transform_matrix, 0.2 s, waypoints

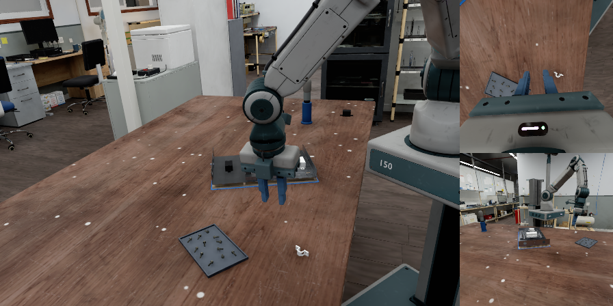R 471 -121 106, -13 -8 -99, -55 83 1, 27. Base. Camera 864 394 497, -45 -80 -40, -85 52 -7
matrix: -0.823 -0.553 -0.132 0.471 -0.547 0.833 -0.077 -0.121 0.153 0.009 -0.988 0.106; gripper: 0.027
base: 0.000 0.000 0.000

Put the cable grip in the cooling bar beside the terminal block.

matrix: -0.948 -0.273 -0.163 0.474 -0.269 0.962 -0.045 -0.062 0.169 0.001 -0.986 0.076
